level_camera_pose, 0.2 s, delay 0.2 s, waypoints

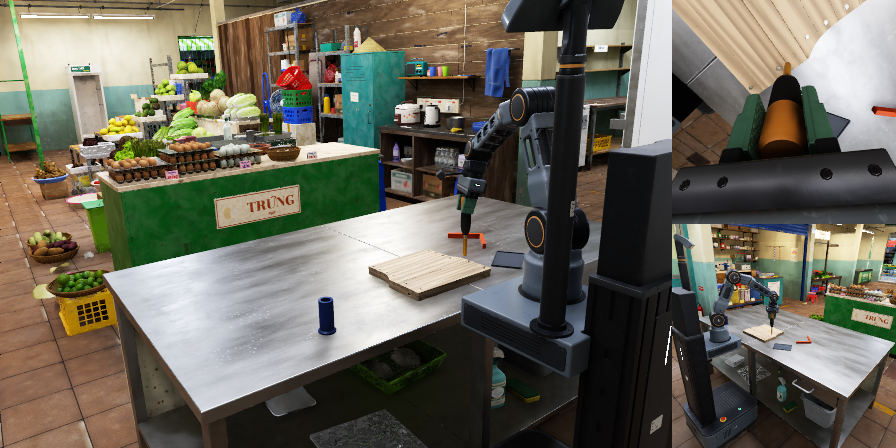R 398 447 1661, -20 98 -3, -14 0 99, 32. Base. Camera 1415, -1 28 96, 100 4 0
R600612665480598497486500599032 B500500500

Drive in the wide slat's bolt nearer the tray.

R603612662480598497485500599000
